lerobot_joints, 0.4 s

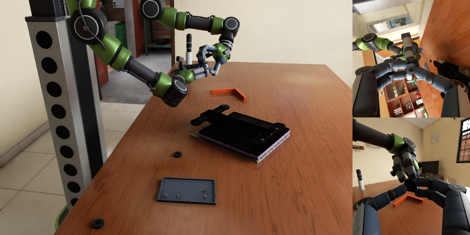R joints -16 -2 56 102 -85 -48, 421 80 200, 57 80 21, 81 -59 6, 14, tips 0 -17 128, 12 15 131, -12 14 130. L joints 5 10 72 37 -97 -143, 420 81 202, -57 -78 -24, 41 -3 -91, 15, tips 0 16 128, 12 -16 131, -12 -16 130. Torso joints 783. Base. Camera 546 -1067 511, -18 89 -42, 98 19 -2
{"right_j1.pos": -16.4, "right_j2.pos": -1.7, "right_j3.pos": 56.0, "right_j4.pos": 102.5, "right_j5.pos": -84.9, "right_j6.pos": -47.6, "right_grip.pos": 11, "right_thumb_x.pos": 0.0, "right_thumb_y.pos": -16.8, "right_thumb_z.pos": 128.5, "right_index_x.pos": 11.5, "right_index_y.pos": 15.2, "right_index_z.pos": 130.5, "right_middle_x.pos": -11.5, "right_middle_y.pos": 14.1, "right_middle_z.pos": 129.9, "left_j1.pos": 5.0, "left_j2.pos": 10.4, "left_j3.pos": 71.7, "left_j4.pos": 37.4, "left_j5.pos": -96.7, "left_j6.pos": -142.9, "left_grip.pos": 12, "left_thumb_x.pos": 0.0, "left_thumb_y.pos": 15.7, "left_thumb_z.pos": 128.5, "left_index_x.pos": 11.5, "left_index_y.pos": -15.9, "left_index_z.pos": 130.7, "left_middle_x.pos": -11.5, "left_middle_y.pos": -16.3, "left_middle_z.pos": 130.3, "t1.pos": 783.4, "forward.pos": 0.0, "left.pos": 0.0, "turn_left.pos": 0.0}

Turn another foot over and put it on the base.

{"right_j1.pos": -16.5, "right_j2.pos": -1.7, "right_j3.pos": 56.0, "right_j4.pos": 102.5, "right_j5.pos": -84.8, "right_j6.pos": -47.6, "right_grip.pos": 9, "right_thumb_x.pos": 0.0, "right_thumb_y.pos": -15.8, "right_thumb_z.pos": 128.5, "right_index_x.pos": 11.5, "right_index_y.pos": 14.2, "right_index_z.pos": 130.5, "right_middle_x.pos": -11.5, "right_middle_y.pos": 13.1, "right_middle_z.pos": 129.8, "left_j1.pos": 5.0, "left_j2.pos": 10.4, "left_j3.pos": 71.6, "left_j4.pos": 37.4, "left_j5.pos": -96.7, "left_j6.pos": -142.9, "left_grip.pos": 0, "left_thumb_x.pos": 0.0, "left_thumb_y.pos": 10.7, "left_thumb_z.pos": 126.5, "left_index_x.pos": 11.5, "left_index_y.pos": -12.3, "left_index_z.pos": 128.8, "left_middle_x.pos": -11.5, "left_middle_y.pos": -11.4, "left_middle_z.pos": 128.3, "t1.pos": 783.4, "forward.pos": 0.0, "left.pos": 0.0, "turn_left.pos": 0.0}
